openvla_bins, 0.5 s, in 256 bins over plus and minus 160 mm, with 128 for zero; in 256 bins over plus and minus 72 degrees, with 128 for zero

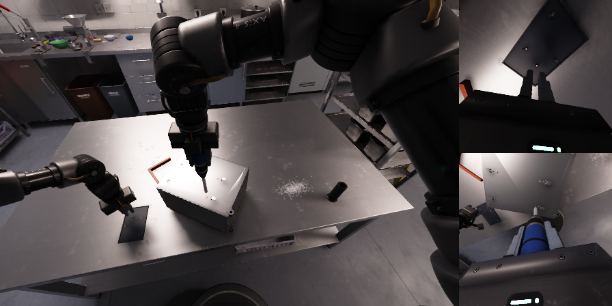R -81 23 487, 0 68 74, 100 -1 0, 37. L -430 250 747, 1 69 73, -79 45 -42, 12. Base. Camera 1516, 0 -68 -73

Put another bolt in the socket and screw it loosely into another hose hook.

128 128 128 128 128 128 1 128 139 139 128 128 128 28 128 128 128
